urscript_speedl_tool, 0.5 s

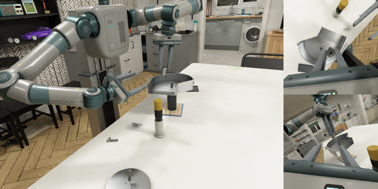R -39 318 859, 69 4 73, 58 58 -57, 76. L 94 292 960, -13 99 3, -96 -12 -24, 34. Base. Camera 563, -3 42 91, 100 8 0

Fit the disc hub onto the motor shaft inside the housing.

speedl(in_tool([0.000, 0.000, 0.000, 0.00, 0.00, 0.00]), a=5) # right
rq_move(103) # right
speedl(in_tool([-0.024, -0.040, 0.027, 0.25, 0.03, -0.96]), a=5) # left
rq_move(255) # left
set_base([0.000, 0.000, 0.000])
